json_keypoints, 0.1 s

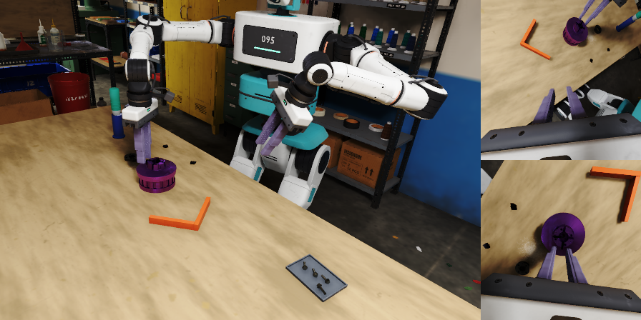R 560 -149 847, 0 0 -100, 92 39 0, 25. L 420 180 941, 0 -46 -89, -50 -77 39, 30. Base. Camera 1177 613 1337, -74 -50 -46, -58 81 6
{"right": {"points": [559.6, -148.7, 967.1, 538.8, -157.7, 847.1, 580.6, -140.2, 847.1]}, "left": {"points": [419.2, 234.6, 1047.6, 407.1, 160.6, 950.7, 432.3, 199.1, 931.1]}, "base": [0.0, 0.0, 0.000]}

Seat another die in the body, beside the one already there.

{"right": {"points": [560.1, -148.5, 973.4, 537.2, -158.3, 853.4, 583.2, -139.3, 853.4]}, "base": [-0.2, -0.1, 0.000]}
